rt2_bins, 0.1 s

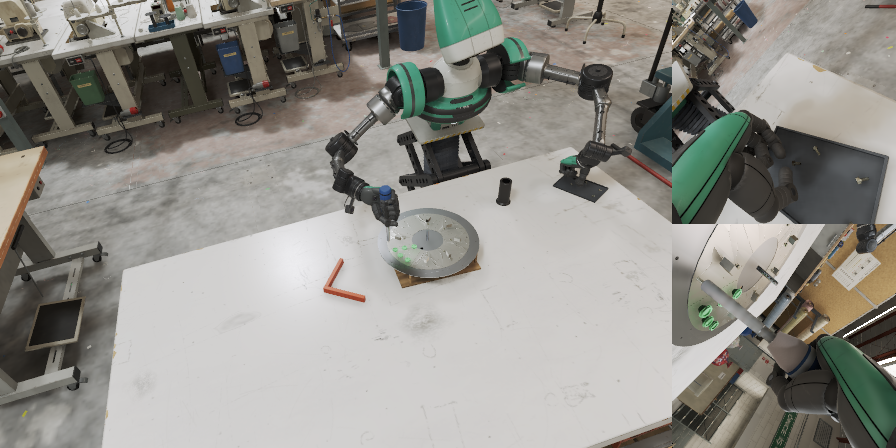R 620 -460 184, 99 -9 -7, 8 99 -13, 0, tips 35 64 103, 20 37 69, 6 36 69, -9 32 65, -21 30 62. L 492 254 14, 0 0 -100, 97 -24 0, 3, tips 17 -34 107, 18 -60 108, 6 -43 74, -10 -40 66, -22 -39 59. Base. Camera 1562 -770 1064, -75 12 -66, 26 96 -13

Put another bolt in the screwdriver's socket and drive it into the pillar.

0 129 128 128 128 128 128 255 128 128 128 128 128 128 128 128 128 128 128 128 128 128 128 128 128 128 128 128 128 247 128 128 128 128 128 128 128 128 128 128 128 128 128 128 128 128 128 128
